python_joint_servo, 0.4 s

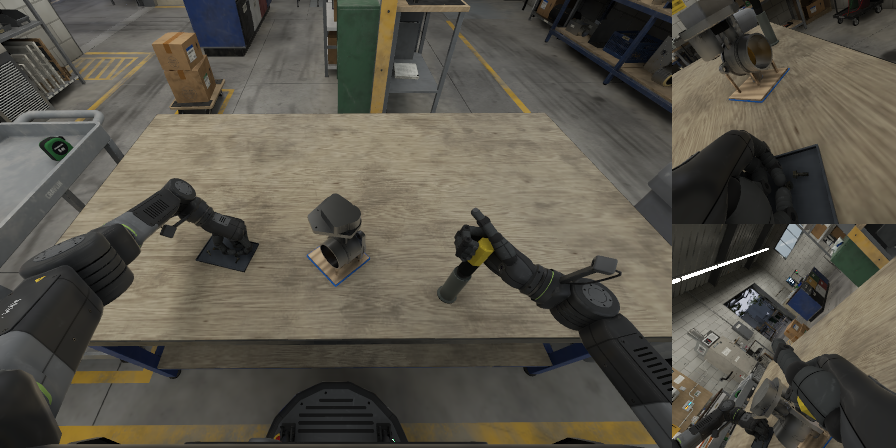R joints -18 47 5 111 137 -41 -3, 364 -222 983, 0 100 -1, 100 0 1, 0, tips 65 95 80, 22 51 77, 5 48 78, -12 48 78, -30 53 78. L joints 60 30 -73 30 116 -82 -98, 493 278 757, -21 -6 -98, -1 100 -6, 0, tips 18 -39 104, 19 -56 106, 6 -43 69, -10 -40 61, -20 -39 55. Torso joints 327. Base. Head 0 50. Camera 78 -1 1412, 63 0 -78, 0 -100 0
right.servo_j([-0.321, 0.823, 0.092, 1.934, 2.400, -0.722, -0.046])
right.gripper.move(0.000)
right.move_thumb(0.065, 0.095, 0.080)
right.move_index(0.022, 0.051, 0.077)
right.move_middle(0.005, 0.048, 0.078)
right.move_ring(-0.012, 0.048, 0.078)
right.move_little(-0.030, 0.053, 0.078)
left.servo_j([1.045, 0.524, -1.273, 0.528, 2.029, -1.438, -1.708])
left.gripper.move(0.000)
left.move_thumb(0.018, -0.039, 0.104)
left.move_index(0.019, -0.056, 0.106)
left.move_middle(0.006, -0.043, 0.069)
left.move_ring(-0.010, -0.040, 0.061)
left.move_little(-0.020, -0.039, 0.055)
torso.move(0.327)
base.move(0.000, 0.000, 0.000)
head.move(0.000, 0.871)

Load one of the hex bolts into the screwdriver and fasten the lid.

right.servo_j([-0.329, 0.823, 0.093, 1.940, 2.400, -0.713, -0.039])
right.move_thumb(0.065, 0.096, 0.079)
right.move_index(0.022, 0.051, 0.075)
right.move_middle(0.005, 0.048, 0.074)
right.move_ring(-0.012, 0.048, 0.075)
right.move_little(-0.030, 0.053, 0.077)
left.servo_j([1.042, 0.518, -1.272, 0.518, 2.028, -1.438, -1.714])
left.move_thumb(0.018, -0.042, 0.104)
left.move_index(0.019, -0.054, 0.106)
left.move_middle(0.006, -0.043, 0.064)
left.move_ring(-0.010, -0.041, 0.058)
left.move_little(-0.020, -0.040, 0.052)
